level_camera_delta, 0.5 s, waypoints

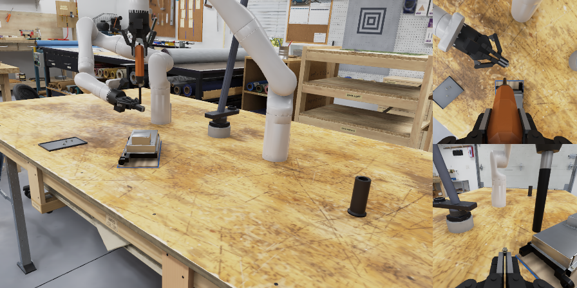R -311 328 1464, 87 23 -43, -45 0 -89, 2. L -295 91 1413, -1 100 0, 99 1 11, 32. Camera 1203, 1 31 95, 100 -5 0

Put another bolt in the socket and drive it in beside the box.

R500500500500500500499 L506492540500500500468
